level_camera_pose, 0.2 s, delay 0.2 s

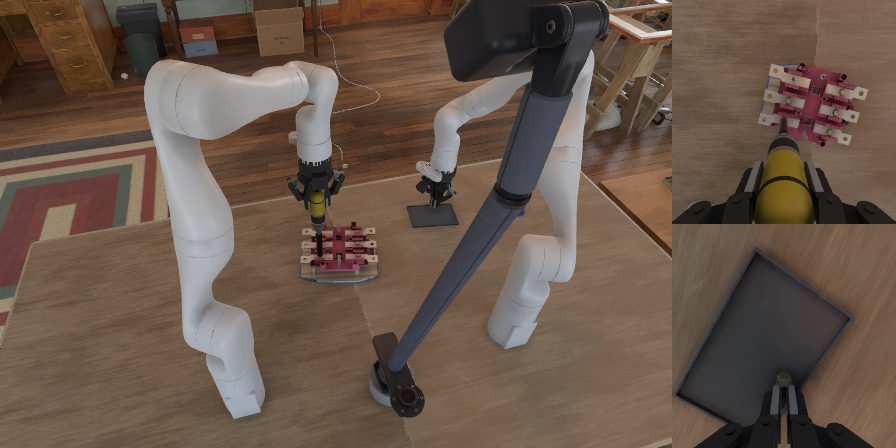R 309 956 1047, 0 100 0, -62 0 79, 4. L -54 715 785, 0 100 2, 97 0 25, 35. Camera 989, -1 71 70, 100 1 0
R577739512500600500438500579004 L486679446500600502597500525035

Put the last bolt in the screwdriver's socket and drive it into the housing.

R575739508500600500438500579000 L486678446500600502597500525000
